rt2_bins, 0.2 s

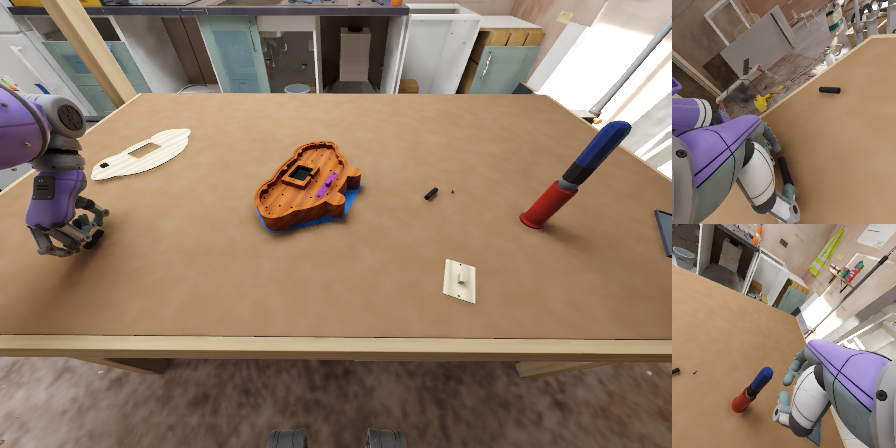R 479 -420 1032, 0 0 -100, 87 -50 0, 3, tips 18 34 106, 18 60 108, 7 44 74, -10 40 66. L 479 494 770, 0 0 -100, 100 0 0, 33, tips 15 -14 109, 16 -80 110, 6 -44 74, -10 -40 66. Base. Head 0 50. Camera 205 0 1141, 64 0 -77, 0 -100 0

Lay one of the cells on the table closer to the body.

0 128 128 128 128 128 128 246 128 128 128 128 128 128 128 128 128 128 128 128 128 129 124 128 128 128 168 128 128 128 128 128 128 128 128 128 128 128 128 128 128 128 128 128
